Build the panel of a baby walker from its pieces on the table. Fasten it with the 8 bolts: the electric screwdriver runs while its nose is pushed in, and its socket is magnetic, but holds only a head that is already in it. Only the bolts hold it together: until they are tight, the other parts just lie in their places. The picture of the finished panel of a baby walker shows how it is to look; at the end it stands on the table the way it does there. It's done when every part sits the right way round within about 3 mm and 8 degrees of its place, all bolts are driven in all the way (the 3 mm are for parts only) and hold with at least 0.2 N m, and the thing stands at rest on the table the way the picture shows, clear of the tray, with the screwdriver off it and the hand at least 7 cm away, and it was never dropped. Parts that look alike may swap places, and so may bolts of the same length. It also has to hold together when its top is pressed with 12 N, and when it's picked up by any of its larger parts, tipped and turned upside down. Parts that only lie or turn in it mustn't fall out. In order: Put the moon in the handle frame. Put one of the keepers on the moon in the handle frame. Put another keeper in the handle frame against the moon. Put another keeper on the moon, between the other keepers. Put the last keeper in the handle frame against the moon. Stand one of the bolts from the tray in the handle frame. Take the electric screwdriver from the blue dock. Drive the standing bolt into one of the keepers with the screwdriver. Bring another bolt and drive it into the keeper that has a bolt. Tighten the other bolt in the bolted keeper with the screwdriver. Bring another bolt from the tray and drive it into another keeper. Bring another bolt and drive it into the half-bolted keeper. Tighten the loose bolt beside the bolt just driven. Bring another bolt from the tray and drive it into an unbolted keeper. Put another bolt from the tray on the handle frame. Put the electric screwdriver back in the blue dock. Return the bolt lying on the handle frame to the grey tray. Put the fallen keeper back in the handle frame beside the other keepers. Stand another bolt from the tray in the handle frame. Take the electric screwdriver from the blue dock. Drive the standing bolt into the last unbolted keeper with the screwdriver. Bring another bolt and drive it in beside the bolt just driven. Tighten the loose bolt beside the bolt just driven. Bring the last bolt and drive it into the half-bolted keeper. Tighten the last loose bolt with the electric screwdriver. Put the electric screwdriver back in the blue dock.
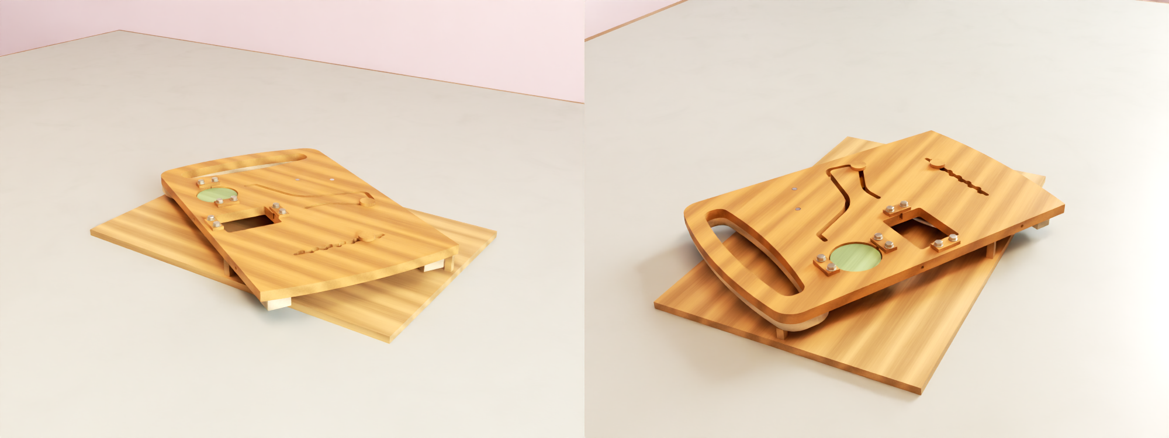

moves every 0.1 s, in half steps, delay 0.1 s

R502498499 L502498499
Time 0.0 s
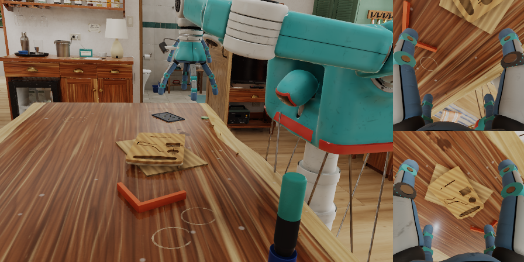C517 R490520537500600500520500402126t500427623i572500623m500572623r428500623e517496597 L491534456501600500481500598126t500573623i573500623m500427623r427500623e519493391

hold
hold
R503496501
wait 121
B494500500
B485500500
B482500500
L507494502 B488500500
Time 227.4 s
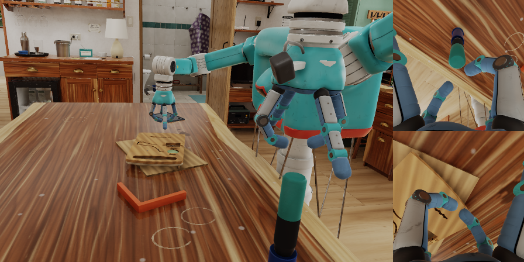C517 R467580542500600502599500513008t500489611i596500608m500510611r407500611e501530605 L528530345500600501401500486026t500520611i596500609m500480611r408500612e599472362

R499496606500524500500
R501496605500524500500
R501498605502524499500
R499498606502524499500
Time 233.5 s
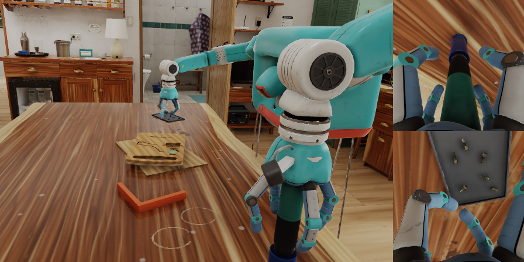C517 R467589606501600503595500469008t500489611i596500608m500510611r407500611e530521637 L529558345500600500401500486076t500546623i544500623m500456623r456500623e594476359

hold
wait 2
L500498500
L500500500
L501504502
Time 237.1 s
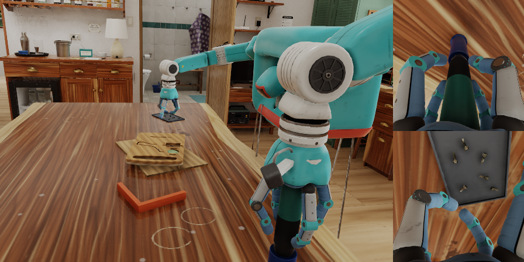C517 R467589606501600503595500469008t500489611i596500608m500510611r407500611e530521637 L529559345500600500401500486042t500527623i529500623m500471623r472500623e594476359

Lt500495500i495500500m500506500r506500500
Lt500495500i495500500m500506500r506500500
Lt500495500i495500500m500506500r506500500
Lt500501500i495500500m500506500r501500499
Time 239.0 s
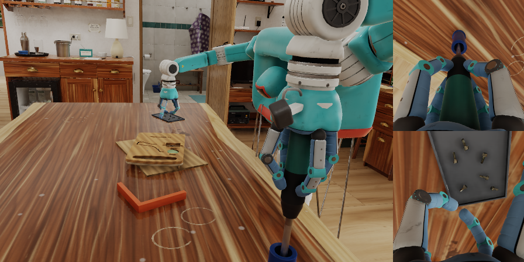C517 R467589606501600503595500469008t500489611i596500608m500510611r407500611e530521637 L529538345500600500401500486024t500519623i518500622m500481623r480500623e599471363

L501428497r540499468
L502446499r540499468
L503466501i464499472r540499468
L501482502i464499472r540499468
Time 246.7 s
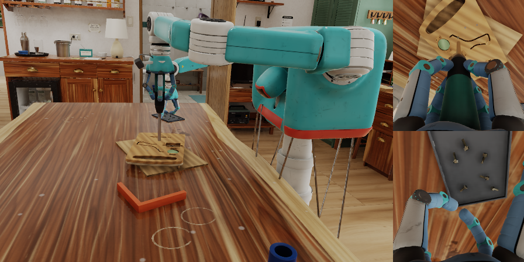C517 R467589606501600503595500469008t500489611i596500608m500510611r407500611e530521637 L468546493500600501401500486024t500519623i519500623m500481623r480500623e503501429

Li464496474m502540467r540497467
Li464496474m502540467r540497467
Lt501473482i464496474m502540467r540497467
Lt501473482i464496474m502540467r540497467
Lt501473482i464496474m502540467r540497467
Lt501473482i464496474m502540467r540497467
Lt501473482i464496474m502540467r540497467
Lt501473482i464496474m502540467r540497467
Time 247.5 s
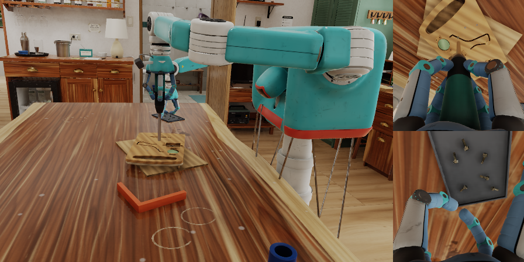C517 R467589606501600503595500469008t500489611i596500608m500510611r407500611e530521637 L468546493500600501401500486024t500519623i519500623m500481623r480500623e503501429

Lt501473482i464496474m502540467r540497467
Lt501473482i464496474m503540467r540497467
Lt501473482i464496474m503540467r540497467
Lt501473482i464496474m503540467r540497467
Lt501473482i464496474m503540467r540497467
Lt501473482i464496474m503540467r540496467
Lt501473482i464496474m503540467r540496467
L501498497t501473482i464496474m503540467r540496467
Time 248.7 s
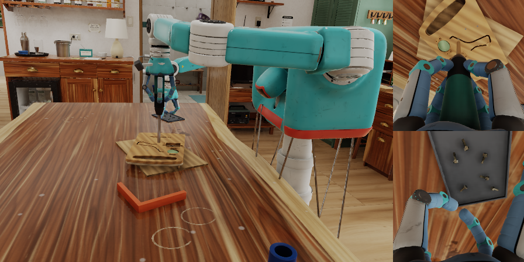C517 R467589606501600503595500469008t500489611i596500608m500510611r407500611e530521637 L468547492500600501401500486024t500519623i519500623m500481623r480500623e503502429

L501514496t501473482i464496474m503540467r540496467
L502508499t501473482i464496474m503540467r540496467
L502502499t501473482i464496474m503540467r540496467
L503500501t501473482i464496474m503540467r540496467
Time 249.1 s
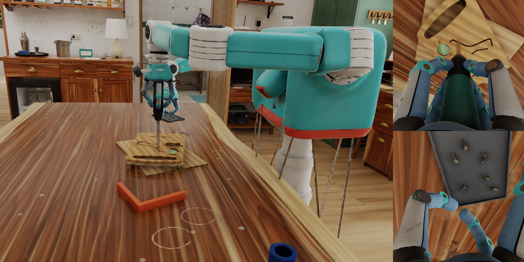C517 R467589606501600503595500469008t500489611i596500608m500510611r407500611e530521637 L467552491500600501401500486024t500519623i519500623m500481623r480500623e503504428

L503500501t501473482i464496474m503540467r540496467
L503502501t501473482i464496474m503540467r540496467
L502504499t501473482i464496474m503540467r539496467
L500506500t501473482i464496474m503540468r539496467
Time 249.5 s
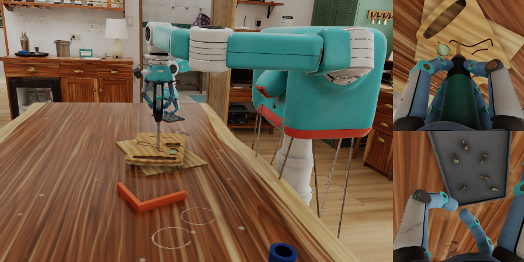C517 R467589606501600503595500469008t500489611i596500608m500510611r407500611e530521637 L467552491500600501401500486024t500519623i519500622m500481623r480500623e503504428

L500506500t501473482i464496474m503540468r539496467
L502506499t501473482i464496473m503539468r539496467
Lt501473482i464496474m503540468r539496467
Lt501473482i464496474m503540468r539496467
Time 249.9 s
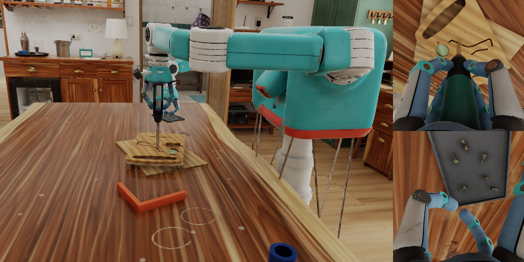C517 R467589606501600503595500469008t500489611i596500608m500510611r407500611e530521637 L467553491499600501401500486024t500519623i519500622m500481623r480500623e503505428

Lt501473482i464496473m503539469r539496467
Lt501473482i464496473m503539468r539496467
Lt501473482i464496474m503540468r539496468
Li464496474m503540468r539496468
Lt501473482i464496473m503540468r539496467
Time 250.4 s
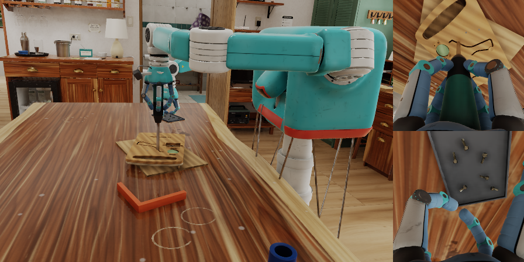C517 R467589606501600503595500469008t500489611i596500608m500510611r407500611e530521637 L467553491500600501401500486024t500519623i519500622m500481623r481500623e503505428

Lt501473482i464496473m503539468r539496467
Lt501473482i464495473m503539468r539496467
Lt501473482i464495474m503540468r539496468
Lt501473482i464495474m503540468r539496468
L502492499t501473482i464495473m503539468r539496467
L502480499t501473482i464495473m503539468r539496467
L507468496t501473482i464495473m503540467r539496467
L515458489t501473482i464495473m503540467r539496467
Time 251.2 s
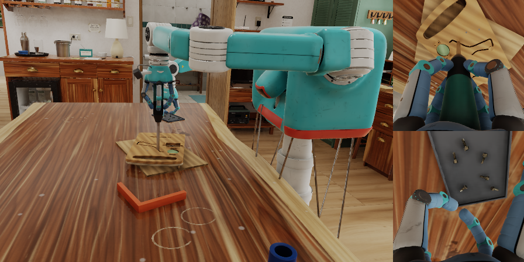C517 R467589606501600503595500469008t500489611i596500608m500510611r407500611e530521637 L467552491500600501401500486024t500519623i519500622m500481623r481500623e503504428

L530466477i464495474m503540468r539496468
L541482470t501473482i464495474m503540468r539496468
L542494469i464495474m503540468r539496468
L537498473t501473482i463495473m503540467r539496467
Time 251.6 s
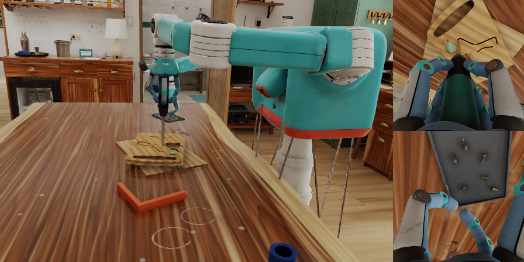C517 R467589606501600503595500469008t500489611i596500608m500510611r407500611e530521637 L473547487499600501401500486024t500519623i519500623m500481623r481500623e503502421

L525502481t501473482i463495473m503540467r539496467
L512504492t501473483i463495474m504540468r539496468
L504504499t501473483i463495474m504540468r539496468
Lt501473482i463495473m504540467r539496467
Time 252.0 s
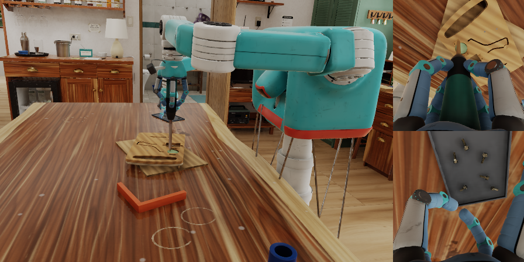C517 R467589606501600503595500469008t500489611i596500608m500510611r407500611e530521637 L478548482499600501401500486024t500519623i519500623m500481623r481500623e504503415

L502498499t501473482i463495473m504540467r539496468
L502498499t501473483i463495473m504540468r539496468
Lt501473483i463495473m504540468r539496468
Lt501473483i463495473m504540468r539496468
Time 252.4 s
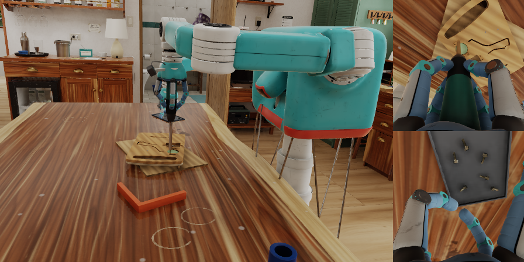C517 R467589606501600503595500469008t500489611i596500608m500510611r407500611e530521637 L478549482500600501401500486024t500519623i519500623m500481623r481500623e505503415

Lt501473482i463495473m504540467r539496468
Lt501473482i463495473m504540467r539496468
Lt501473483i463495473m504540468r539496468
Lt501473483i463495473m504540468r539496468
Lt501473483i463495473m504540468r539496468
Lt501473482i463495472m504540467r539495468
Lt501473482i463495472m504540467r539495468
Lt501473482i463495472m504540467r539495468
Lt501473482i463495472m504540467r539495468
Lt501473482i463495472m504540467r539495468
Lt501474482i463495472m504540467r539495468
Lt501474482i463495472m504540467r539495468
Lt501474482i463495472m504540467r539495468
Lt501474483i463495473m504540467r539495468
Lt501474483i463495473m504540467r539495468
Lt501474483i463495473m504540467r539495468
Lt501474483i463495472m504540467r539495468
Lt501474483i463495472m504540467r539495468
Lt501474483i463495473m504540467r539495468
Lt501474483i463495473m504540467r539495468
Lt501474483i463495472m504540467r538495468
Lt501474483i463495472m504540467r538495468
Lt501474483i463495472m504540467r538495468
Lt501474483i463495473m504540468r538495469
Lt501474483i463495473m504540468r538495469
Lt501474483i463495472m504540467r538495468
Lt501474483i463495472m504540467r538495468
L501496502t501474483i463495473m504540468r538495469
L501500502t501474483i463495473m504540468r538495469
L503502501t501474483i463495472m504540467r538495468
L502500499t501474483i463495472m504540467r538495468
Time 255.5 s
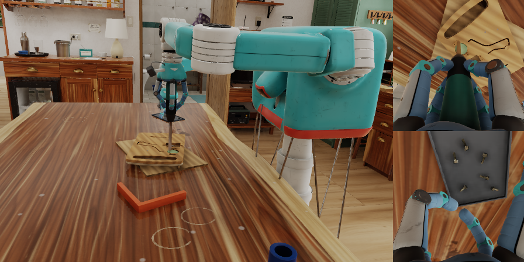C517 R467589606501600503595500469008t500489611i596500608m500510611r407500611e530521637 L478550483500600501401500486024t500519623i519500623m500481623r480500623e504504415

L502500499t501474483i463495473m504540468r538495469
Lt501474483i463495473m504539468r538495469
Lt501474483i463495473m504539468r538495469
Lt501474483i463495473m504540468r538495469
Lt501474483i463495473m504540468r538495469
Lt501474483i463495473m505540468r538495469
Lt501474483i463495473m505540468r538495469
Lt501474483i463495473m505539468r538495469
Lt501474483i463494473m505539468r538495469
L502496499t501474483i463494473m505540468r538495469
L504492499t501474483i463494473m505540468r538495469
L502490499t501474483i463494472m505540467r538495468
Lt501474484i463494473m505540468r538495469
L503494501t501474483i463494473m505540468r538495469
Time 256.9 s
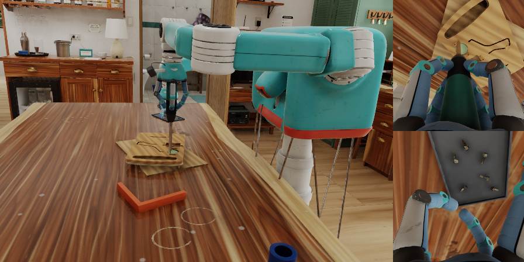C517 R467589606501600503595500469008t500489611i596500608m500510611r407500611e530521637 L478549482500600501401500486024t500519623i519500623m500481623r480500623e504504415

L504498501t501474483i463494473m505540468r538495469
L504500499t501474484i463494473m505540468r538495469
L502500499t501474484i463494473m505540468r538495469
Lt501474483i463494472m505540467r538495469
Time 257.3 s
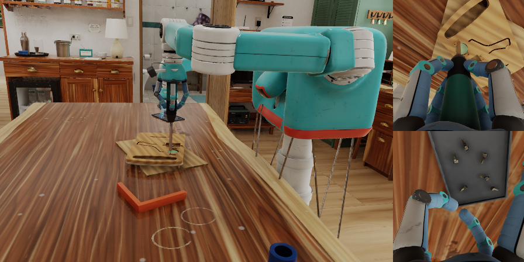C517 R467589606501600503595500469008t500489611i596500608m500510611r407500611e530521637 L478550482500600501401500486024t500519623i519500623m500481623r480500623e505504415

Lt501474483i463494472m505540467r538495469
Lt501474483i463494473m505540468r538495469
Lt501474483i463494473m505540468r538495469
Lt501474484i463494473m505540468r538495469
Lt501474483i463494472m505540467r538495469
L502496499t501474483i463494472m505540467r538495469
Lt501474483i463494473m505540468r538495469
Lt501474483i463494473m505539468r538495469
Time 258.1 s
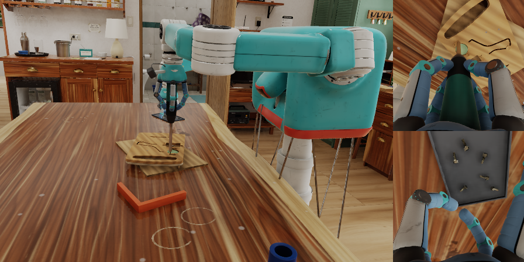C517 R467589606501600503595500469008t500489611i596500608m500510611r407500611e530521637 L478551482500600501401500486024t500519623i519500623m500481623r480500623e505504415

Lt501474484i463494473m505540468r538495469
L503498501t501474483i463494472m505540467r538495469
L503500501t501474483i463494472m505540467r538495469
Lt501474483i463494473m505540468r538495469
L503498501t501474483i463494473m505539468r538495469
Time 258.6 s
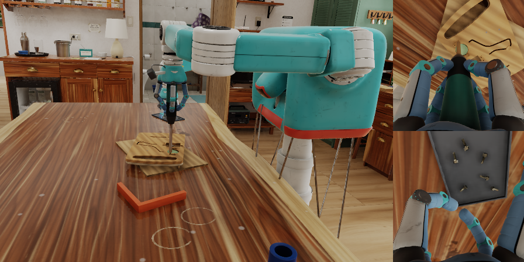C517 R467589606501600503595500469008t500489611i596500608m500510611r407500611e530521637 L478551483500600501401500486024t500519623i519500623m500481623r480500623e505505415

L501500502t501474483i463494473m505539468r538495469
L501500504t501474484i464494474m505540468r538495470
L502498506t501474483i464494474m505539468r538494469
Lt501474483i464494474m505539468r538494469
Lt501474484i464494475m505540468r538494470
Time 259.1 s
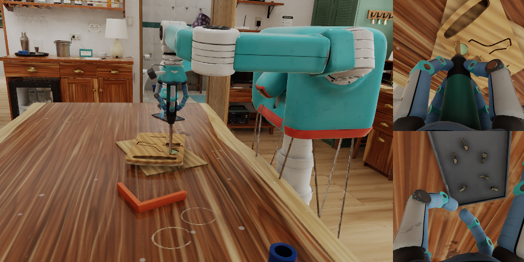C517 R467589606501600503595500469008t500489611i596500608m500510611r407500611e530521637 L478551483500600500401500486024t500519623i519500623m500481623r481500623e504505416

L502498499t501474484i464494475m505540468r537494470
L501498496t501474484i464494474m505540468r537494470
L501498491t501474483i463494473m505539468r538494469
L501498491t501474483i463494472m505539468r538494469
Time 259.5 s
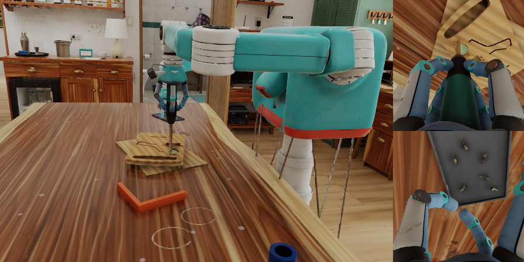C517 R467589606501600503595500469008t500489611i596500608m500510611r407500611e530521637 L478551483500600500401500486024t500519623i519500623m500481623r481500623e504504416

L502498493t501474484i462494472m505539468r538494470
Lt501474483i463494472m505539468r538494469
L501498502t501474484i463494473m505540468r538494470
L501498504t501474484i464494474m505540468r538494470
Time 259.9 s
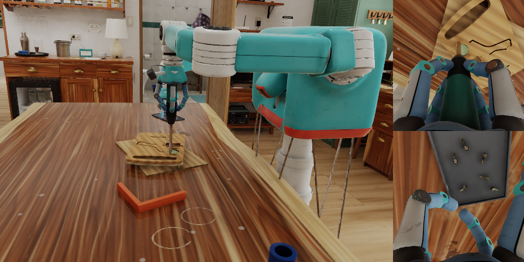C517 R467589606501600503595500469008t500489611i596500608m500510611r407500611e530521637 L478551482500600502401500486024t500519623i518500623m500481623r480500623e505505414

L501498504t501474483i464494474m505539468r538494469
Lt501474483i464494474m505539468r538494469
Lt501474483i464494474m505539468r538494469
Lt501475484i464494474m505539468r538494470
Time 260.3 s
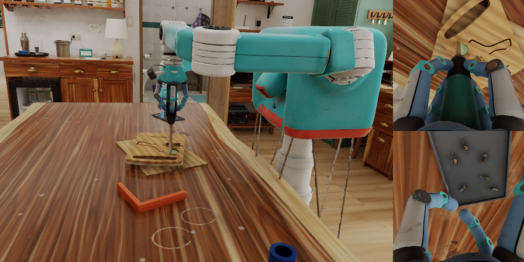C517 R467589606501600503595500469008t500489611i596500608m500510611r407500611e530521637 L478551482500600501401500486024t500519623i519500623m500481623r480500623e505505415

Lt501475484i464494474m506539468r538494470e500488500
Lt501475484i464494474m506540468r538494470
L501500502t501474484i464494474m506540468r538494470
L500506500t501475484i464494474m506539468r538494470
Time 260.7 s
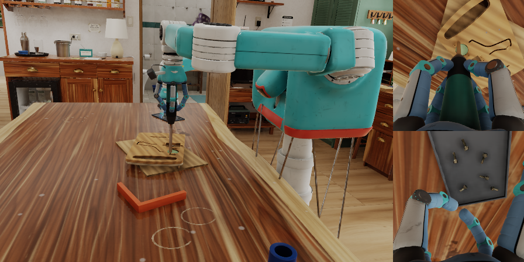C517 R467589606501600503595500469008t500489611i596500608m500510611r407500611e530521637 L478551482500600501401500486024t500519623i519500623m500481623r480500623e505503415

L502506499t501475484i464494475m506539469r537494470
L502504499t501475484i464494475m506539469r537494470
Lt501475484i464494474m506540468r537494470
Lt501475484i464494474m506540468r537494470
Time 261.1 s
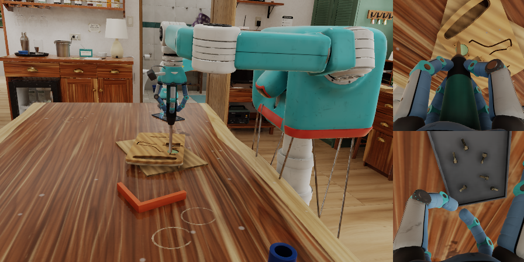C517 R467589606501600503595500469008t500489611i596500608m500510611r407500611e530521637 L478552482500600501401500486024t500519623i519500623m500481623r480500623e505504415

Lt501475484i464494474m506539468r537494470
Lt501475484i464494474m506539469r537494470
Lt501475484i464494474m506539469r537494470
Lt501475484i464494474m506539468r537494470
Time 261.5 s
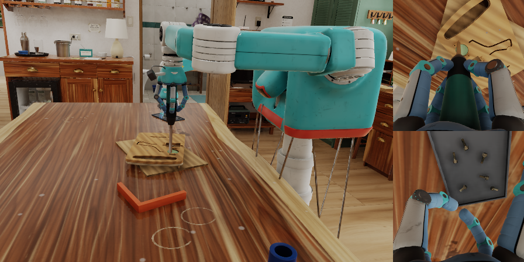C517 R467589606501600503595500469008t500489611i596500608m500510611r407500611e530521637 L478552482500600501401500486024t500519623i519500623m500481623r480500623e505504415

Lt501475484i464494474m506540468r537494470
Lt501475484i464494474m506539468r537494470
Lt501475484i464494474m506539469r537494470
Lt501475484i464494474m506539468r537494470
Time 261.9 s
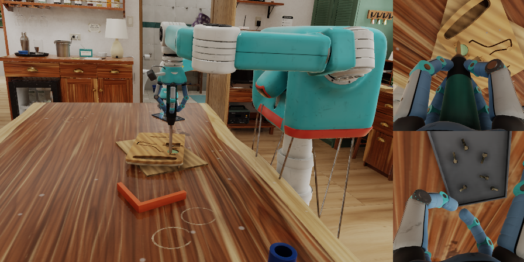C517 R467589606501600503595500469008t500489611i596500608m500510611r407500611e530521637 L478552482500600501401500486024t500519623i519500623m500481623r480500623e505504415

Lt501475484i464493474m506539468r537494470
Lt501475484i464493474m506539468r537494470
Lt501475484i464493474m506539468r537494470
Lt501475484i464493474m506539468r537494470
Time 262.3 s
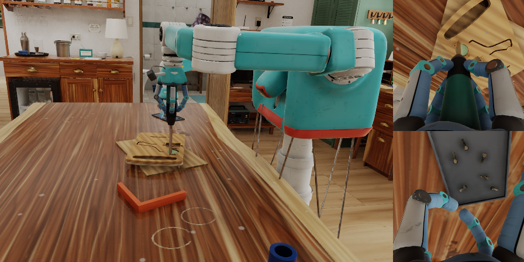C517 R467589606501600503595500469008t500489611i596500608m500510611r407500611e530521637 L478552482500600501401500486024t500519623i519500623m500481623r480500623e505504415

Lt501475484i464493474m506539468r537494470
Lt501475484i464493474m506539468r537494470
Lt501475484i464493474m506539468r537494470
L503498501500496500500t501475484i464493474m506539468r537494470
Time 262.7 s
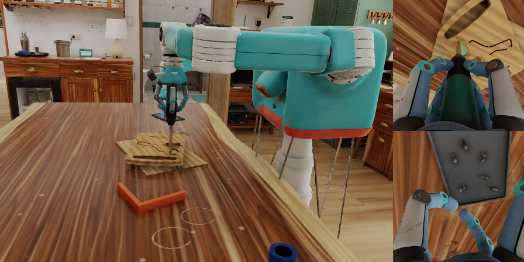C517 R467589606501600503595500469008t500489611i596500608m500510611r407500611e530521637 L478552482500600501401500486024t500519623i519500623m500481623r480500623e505504415

L503494501500494500500t501475484i464493474m506539468r537494470
L503492501500494500500t501475484i464493474m506540468r537494470
L500490500t501475484i464493474m506540467r537494470
L500488500500498500500t501475484i464493473m506540467r537494470
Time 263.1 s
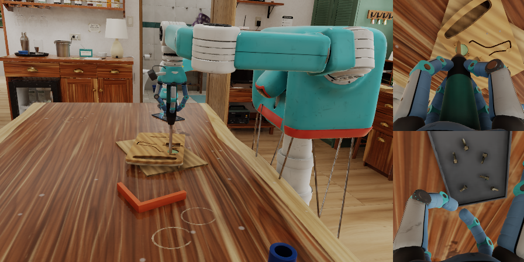C517 R467589606501600503595500469008t500489611i596500608m500510611r407500611e530521637 L478552482500600501402500482024t500519623i519500623m500481623r480500623e505503415

L503488501t501475484i463493473m506539468r537494470
L503488501t502475484i464493473m506539468r537494470
Lt502475484i464493474m506540468r537494470
Lt502475484i464493474m506540467r537494470
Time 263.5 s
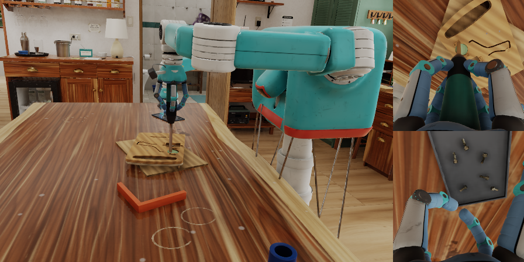C517 R467589606501600503595500469008t500489611i596500608m500510611r407500611e530521637 L478551482500600501402500482024t500519623i519500623m500481623r480500623e505503415

Lt502475484i464493473m506540467r537494470
Lt502475484i464493473m506539468r537494470
Lt502475484i464493473m506539468r537494470
Lt502475484i464493474m506540468r537494470
Lt502475484i464493473m506540467r537494470
Lt502475484i464493473m506540467r537494470
Lt502475484i464493474m506539468r537494470
Lt502475484i464493474m506539468r537494470
Lt502475485i464493474m506540468r537494471
Lt502475484i464493473m506540467r537494470
Lt502475484i464493473m506540467r537494470
Lt502475484i464493473m506539468r537494470
Lt502475484i464493474m506539468r537494471
Lt502475484i464493474m506540468r537494471
L502492499t502475485i464493474m506540468r537493471
Lt502475485i464493474m506540468r537493471
Lt502475484i464493473m506539468r537493470
Lt502475484i464493473m507539468r537493470
Lt502475484i464493474m507540468r537493471
Lt502475484i464493474m507540468r537493471
Lt502475484i464493474m507539468r537493471
Lt502475484i464493473m507539468r537493470
Lt502475485i464493474m507539468r537493471
Lt502475484i464493474m507540468r537493471
Lt502475484i464493474m507540468r537493471
Lt502475484i464493474m507539468r537493471
Lt502475484i464493474m507539468r537493471
Lt502475484i464493474m507539468r537493471
Lt502475485i464493474m507540468r537493471
Lt502475485i464493474m507540468r537493471
Lt502475484i464493473m507539468r536493471
Lt502475484i464493474m507539468r536493471
Lt502475484i464493474m507539468r536493471
Lt502475484i464493473m507540468r536493471
Lt502475484i464493473m507540468r536493471
Lt502475484i464493473m507539468r536493471
Lt502475484i464493473m507539468r536493471
Lt502475484i464493473m507539468r536493471
Lt502475484i464493473m507539468r536493471
Lt502475484i464493473m507539468r536493471
Lt502475484i464493473m507539468r536493471
Lt502475484i464493473m507539468r536493471
Lt502475484i464493473m507539468r536493471
Lt502475484i464493473m507539468r536493471
Lt502475484i464493473m507539468r536493471
Lt502475484i464493473m507539468r536493471
Lt502475484i464493473m507539468r536493471
Lt502475484i464493473m507539468r536493471
Lt502475484i464493473m507539468r536493471
Lt502475484i464493473m507539468r536493471
Lt502475484i464493473m507539468r536493471
Lt502475484i464493473m507539468r536493471
Lt502475484i464493473m507539468r536493471
Lt502475484i464493473m507539468r536493471
Lt502475484i464493473m507539468r536493471
Lt502475484i464493473m507539468r536493471
Lt502475484i464493473m507539468r536493471
Lt502475484i464493473m507539468r536493471
Lt502475484i464493473m507539468r536493471
R503500501 Lt502475484i464493473m507539468r536493471
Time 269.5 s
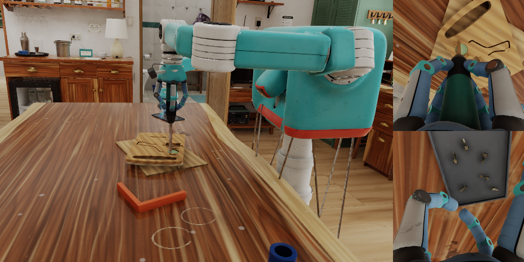C517 R467589606501600503595500469008t500489611i596500608m500510611r407500611e530521637 L478550482500600501402500482024t500519623i519500623m500481623r480500623e505503415

R503506508500498500500 Lt502475484i464493473m507539468r536493471
R502514514500496500500 Lt502475484i464493473m507539468r536493471
R504522518500494500500 Lt502475484i464493473m507539468r536493471
R506524517500494500500 Lt502475484i464493473m507539468r536493471
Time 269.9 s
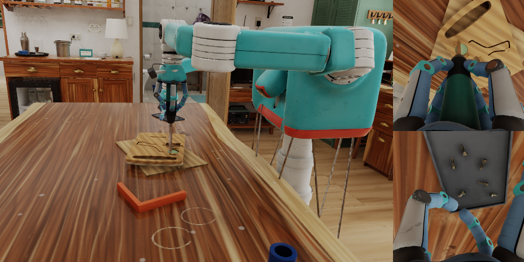C517 R467593608501600503596500472008t500489611i596500608m500510611r407500611e530522637 L478550482500600501402500482024t500519623i519500623m500481623r480500623e505503415

R503520509 Lt502475484i464493473m507539468r536493471
R501514502 Lt502475484i464493473m507539468r536493471
R502508499 Lt502475484i464493473m507539468r536493471
R502504499 Lt502475485i464493474m508539469r536493472
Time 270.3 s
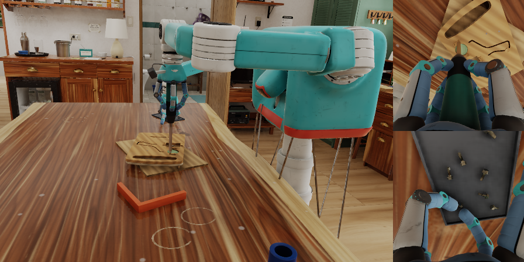C517 R468597609501600503596499473008t500489611i596500608m500510611r407500611e531524637 L478550482500600501402500482024t500519623i519500623m500481623r480500623e505503415

R502502499 Lt502475485i464493474m508539469r536493472
R503500501 Lt502475484i464493473m508539468r536493471
Lt502475484i464493473m508540468r536493472
Lt502475484i464493473m508539468r536493471
Rt500500501 Lt502475485i464493474m508539469r536493472
Lt502475485i464493474m508539469r536493472
Lt502475484i464493473m508539468r536493472
Rt500503501m500497501 Lt502475484i464493473m508540468r536493472
Rt500504501m500496501 Lt502475484i464493473m508539468r536493472
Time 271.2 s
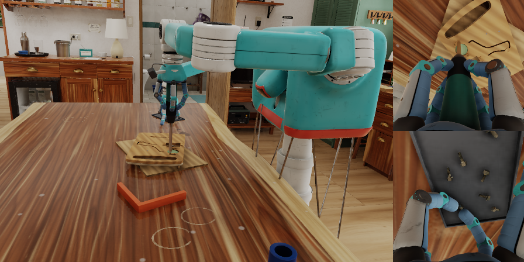C517 R468598609501600503596500473006t500490611i596500608m500510611r406500611e531524637 L478550482500600501402500482024t500519623i519500623m500481623r480500623e505503415

R503500501t500504500m500495500 Lt502475485i464493474m508539469r536493472
Rt500505500m500495500 Lt502475485i464493474m508539469r536493472
Rt500501499m500498499r498500498 Lt502475484i464493473m508539468r536493472
Rt500502498i496500504m500495497r500500499 Lt502475484i464493473m508540468r536493472
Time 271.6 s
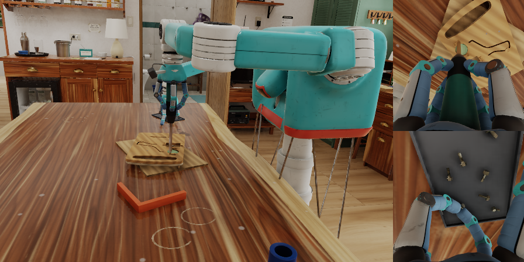C517 R468598610501600503596500473000t500495611i596500608m500506611r406500611e531524637 L478550482500600501402500482024t500519623i519500623m500481623r480500623e505503415

Rt500502497i495500504m500495496r503500502 Lt502475484i464493473m508539468r536493472
Rt500504498i495500504r504500503 Lt502475484i464493473m508539468r536493472
Ri495500504r504500503 Lt502475484i464493473m508539468r536493472
R503498501500500500500t500503499i495500504 Lt502475484i464493473m508539468r536493472
